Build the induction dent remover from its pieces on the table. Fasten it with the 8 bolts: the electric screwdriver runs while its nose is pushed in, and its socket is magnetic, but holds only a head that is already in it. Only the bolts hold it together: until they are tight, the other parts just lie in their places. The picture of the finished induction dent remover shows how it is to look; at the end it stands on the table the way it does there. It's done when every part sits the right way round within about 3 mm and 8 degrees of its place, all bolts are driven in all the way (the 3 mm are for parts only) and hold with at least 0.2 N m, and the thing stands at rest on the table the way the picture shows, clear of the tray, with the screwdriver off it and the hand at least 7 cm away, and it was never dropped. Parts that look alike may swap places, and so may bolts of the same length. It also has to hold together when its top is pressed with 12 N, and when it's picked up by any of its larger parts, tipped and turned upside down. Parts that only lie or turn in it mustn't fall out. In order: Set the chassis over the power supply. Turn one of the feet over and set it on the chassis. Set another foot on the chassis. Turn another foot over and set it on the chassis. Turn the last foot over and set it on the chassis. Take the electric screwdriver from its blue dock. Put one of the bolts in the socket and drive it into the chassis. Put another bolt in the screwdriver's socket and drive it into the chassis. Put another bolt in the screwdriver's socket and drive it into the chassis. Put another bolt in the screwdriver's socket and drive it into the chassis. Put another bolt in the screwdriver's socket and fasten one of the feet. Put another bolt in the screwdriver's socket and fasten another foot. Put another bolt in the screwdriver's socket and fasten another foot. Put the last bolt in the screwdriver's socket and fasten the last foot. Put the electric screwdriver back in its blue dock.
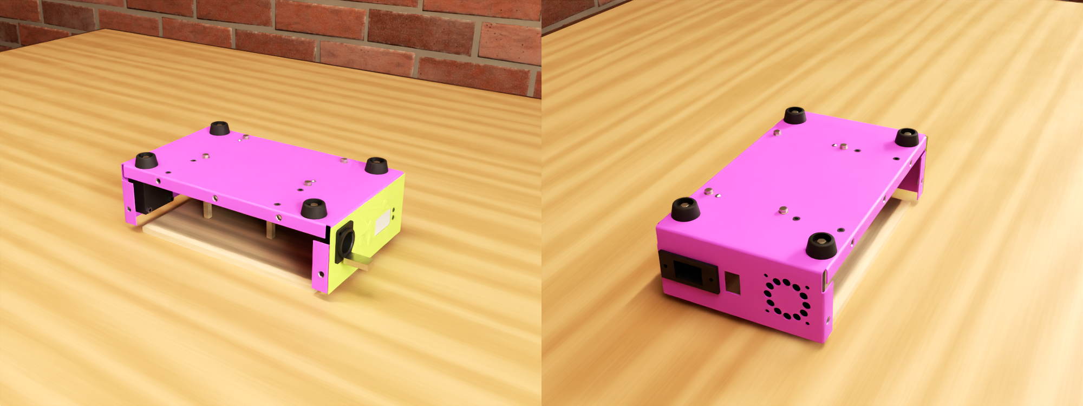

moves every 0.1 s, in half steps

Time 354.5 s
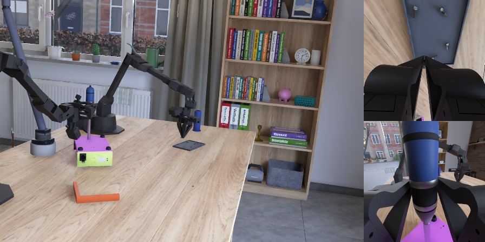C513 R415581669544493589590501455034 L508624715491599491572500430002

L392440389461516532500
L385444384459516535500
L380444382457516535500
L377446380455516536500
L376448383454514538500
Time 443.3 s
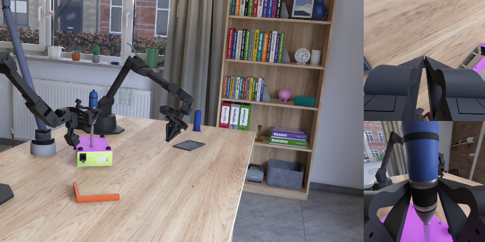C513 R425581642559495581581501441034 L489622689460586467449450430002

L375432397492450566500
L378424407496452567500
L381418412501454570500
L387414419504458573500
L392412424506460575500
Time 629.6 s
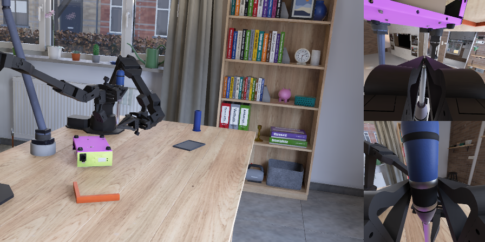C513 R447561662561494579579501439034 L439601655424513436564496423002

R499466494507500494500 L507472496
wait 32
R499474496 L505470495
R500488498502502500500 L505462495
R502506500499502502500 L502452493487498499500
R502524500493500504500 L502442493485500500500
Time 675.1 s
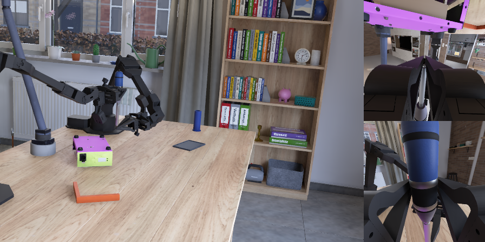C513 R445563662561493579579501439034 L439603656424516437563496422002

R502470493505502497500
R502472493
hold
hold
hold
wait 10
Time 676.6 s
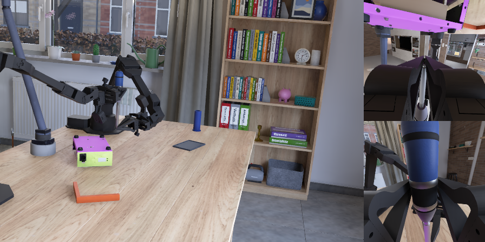C513 R446562662561493579579501439034 L439603656424516437563496422002

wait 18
R501478496 L505466495
R501494498500500498500 L502456493490500500500
R501512498496500501500 L502446493487500499500
R502532500491500504500 L502436491484500500500
R504546501489500507500 L500430490
R504546499489502507500 L502430491483500498500
L502430491
hold
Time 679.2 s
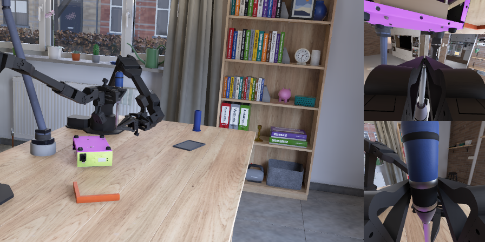C513 R445563663561494579579501439034 L438603656424516437563497422002

R504542499
R504542499489500507500
R504530499491500504500 L504436491
R503498495498500499500 L505452495487500497500
R502472491505500495500 L507466496491498498500
R504468491 L507468496
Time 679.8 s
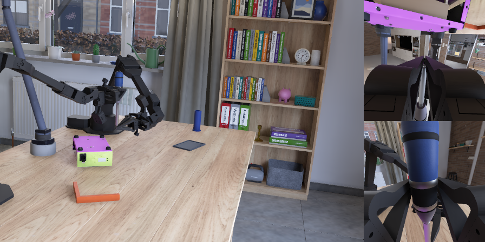C513 R445563663561494579579501439034 L438603656423516438563497422002

R504470491
R504472491 L507468494
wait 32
R504472491505502497500
L507470494
R504470491
R502464491507502494500 L505472495493498498500
R498444492508500492500
R496424493512500489500
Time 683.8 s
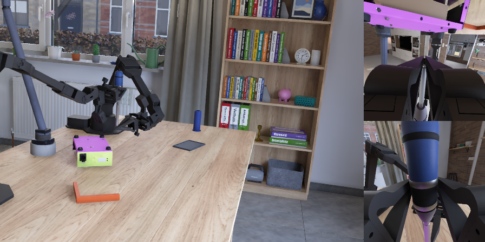C513 R445562662561493579579501439034 L438603656424516438563497422002

R494416493
R494408491
R492398492
R492388492
R492384492
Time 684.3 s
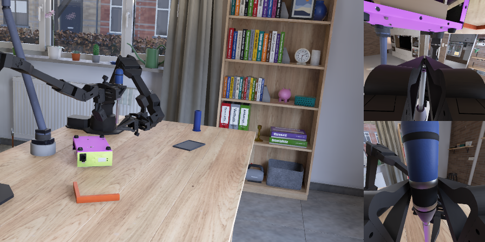C513 R445560662561493579579501439034 L439603656424516437563496423002

R490380492
R489382490
R489386490
R489392488
R489400488
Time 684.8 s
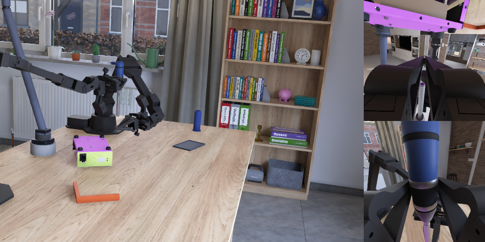C513 R446552663561493579579501439034 L439603656424516437563496423002

hold
R489414488
hold
hold
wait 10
R492424485
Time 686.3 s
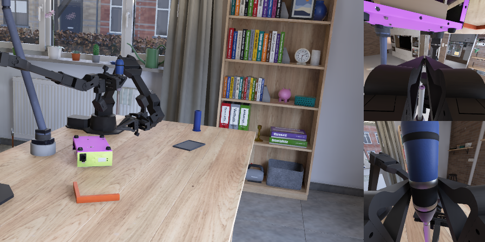C513 R445551662561493579579501439034 L439603656424516437563496423002

R500434477510502489500
R511442462510506491500
R527444442511512493500
R542448420511516493500
R551448401510520491500
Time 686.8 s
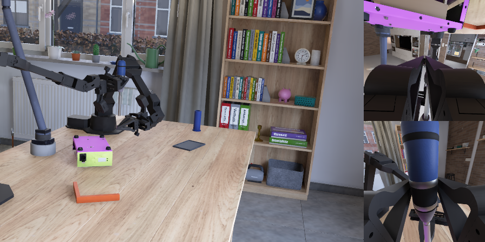C513 R449552658564494577577501436034 L439603656424516437563496423002

R557448383510524489500
R559448372510526489500
R557450364510528489500
R552452361510528489500
R547456358508528490500
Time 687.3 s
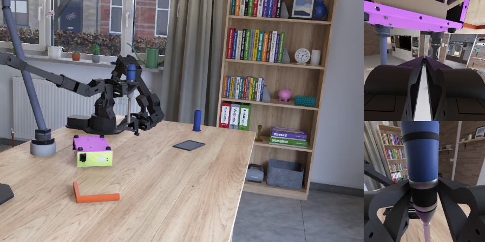C513 R462553636576494565565501424034 L439603656424516437563496423002

R543458357507528488500
R541458358507528488500
R535458357507528488500
R528460357505528488500
R522462356506528490500
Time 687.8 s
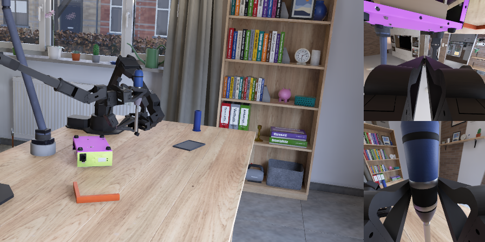C513 R472556610586494550550500413034 L439603656424516437563496423002

R516466356506528490500
R509470355505528488500
R502470357505528488500
R494470361505528488500
R489466373505526488500
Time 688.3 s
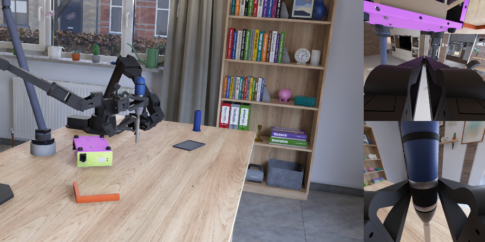C513 R476559583594494532532499405034 L439603656424516437563496423002

R487466390505524488500
R486466411503520489500
R487464433503514489500
R489462455
R489460474
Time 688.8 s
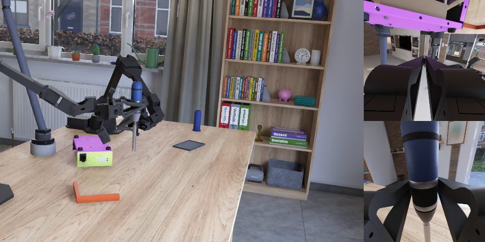C513 R475560567598494520520500402034 L439603656424516437563496423002

R490458486
R490456492503502489500
hold
hold
hold
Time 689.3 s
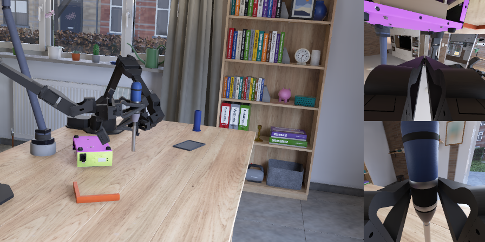C513 R475560565598494519519501402034 L439603656424516437563496423002

R491458498
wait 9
L506472499493500496500
L511470501491500488500
L518468506488504478500
L528474514487506464500
L543480522486510452500
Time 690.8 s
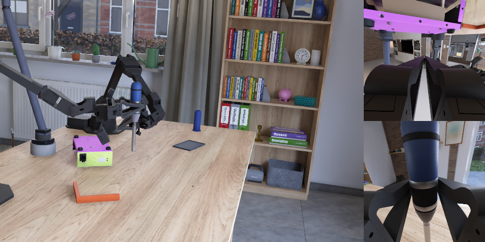C513 R475560565598494519519501402034 L440603658424521439560489421002

L560494534487514439500
L575506545489518431500
L592520555491522422500
L604528563494526419500
L612528571498530418500
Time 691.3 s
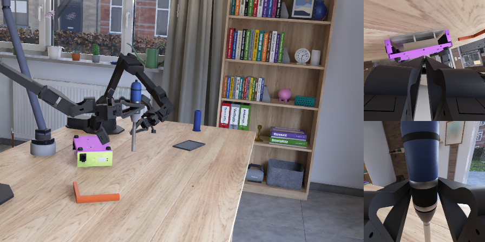C513 R475560565598494519519501402034 L454612668432553450537465414002

L618524576500532418500
L623516579503532421500
L629510581505532422500
L634504582508534426500
L636498584511534427500
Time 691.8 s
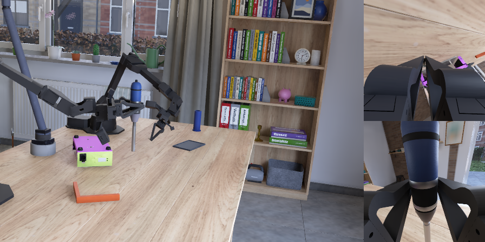C513 R475560565598494519519501402034 L476621685454583468497462407002

L636490582512534431500
L634486582515534435500
L632488584517534438500
L629492587521534443500
L622494583522530449500
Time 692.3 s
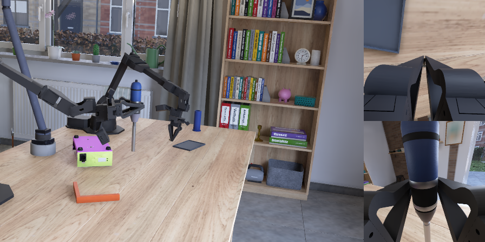C513 R475560565598494519519501402034 L499624703484598488463483409002

L608500576520526456500
L586510565518522465500
L566516551514518474500
L546518536510514483500
L530516521
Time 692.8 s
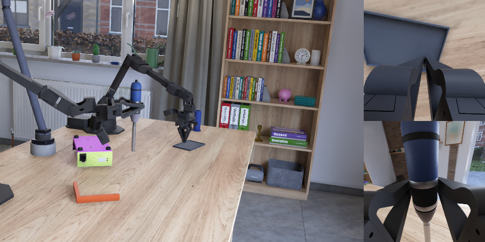C513 R475560565598494519519501402034 L512628714501600500449501414002

L517510512502504493500
L512504505
hold
hold
hold
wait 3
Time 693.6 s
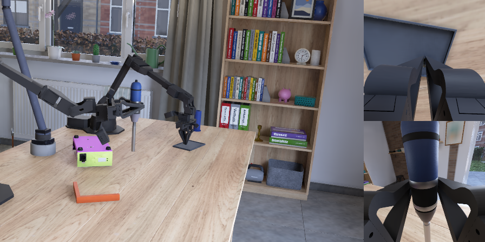C513 R475560565598494519519501402034 L513631715503600501448503414002

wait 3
L506494500
L506496500
L506498500
L506500500
L504500501
L504500501
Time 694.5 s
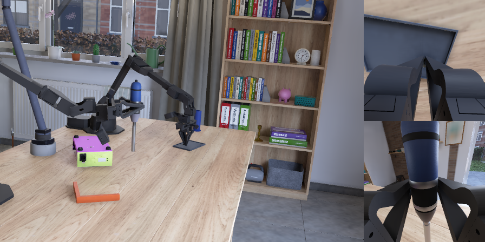C513 R475560565598494519519501402034 L513632715503600501448503414002

L504498501
hold
L504496501
hold
hold
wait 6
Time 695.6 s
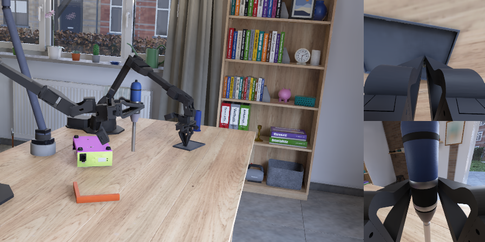C513 R475560565598494519519501402034 L513633715503600501448503414002

L504492501500500498515
L504492501500500498512
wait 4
L508482498497500497500
L513464495496500493500
L515446492496500491500
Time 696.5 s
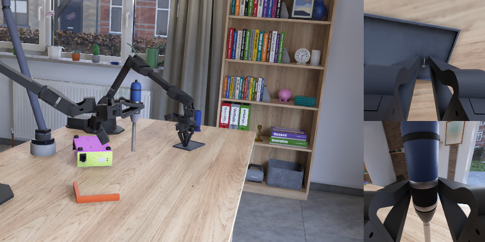C513 R475560565598494519519501402034 L513633715502600501448503414014

L516432492
L518424491
L516424492
L515434494
hold
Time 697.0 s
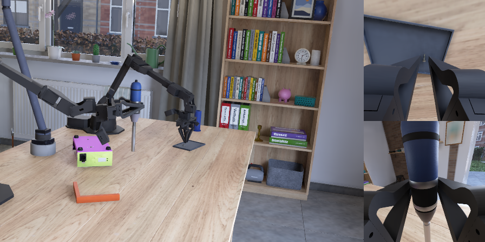C513 R475560565598494519519501402034 L513628715502600502448503414014

hold
hold
hold
hold
hold
hold
hold
hold
hold
hold
hold
hold
R494458500
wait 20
L514460490496500491503
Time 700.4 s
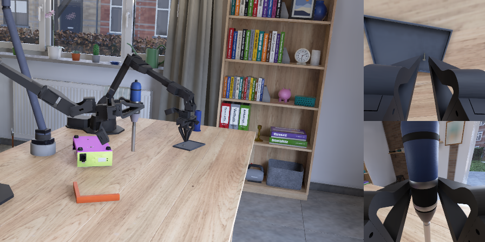C513 R475560565598494519519501402034 L513627715503600502448503414014

L513456486
L512458483494500493495
L509466479497500495500
L509474479497500495497
L509480479
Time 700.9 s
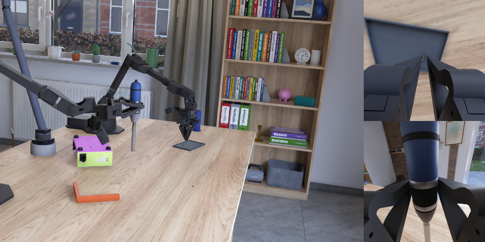C513 R475560565598494519519501402034 L514625714503600501449502414009

L509492485
L509506496497500497500
L509512502498498499500
L506514507
L502512510
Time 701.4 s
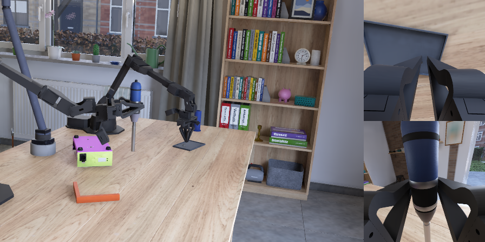C513 R475560565598494519519501402034 L514628713503600501449502414009

L504506507
L503502505
hold
hold
hold
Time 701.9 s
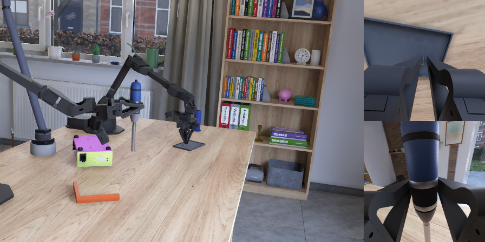C513 R474560565598494519519501402034 L514630714502600501449502414009

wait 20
L504494501
L505500503
L505504503
L505508505
L505506505
